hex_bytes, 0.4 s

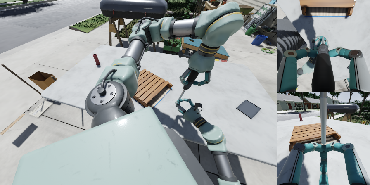R 247 490 331, -40 14 91, 82 50 28, 0, tips 0 -8 133, 7 3 132, -6 4 133. L 251 321 329, 3 100 0, 22 0 98, 28, tips 0 21 133, 20 -14 133, -17 -10 132. Base. Head 67 50. Camera 1361, 0 77 63, 100 0 0

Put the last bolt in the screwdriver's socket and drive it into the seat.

800800800800800800FFF8007D880B85682D83F7B682B833800800800800800800E818008008008027F580E800800800800800800800800
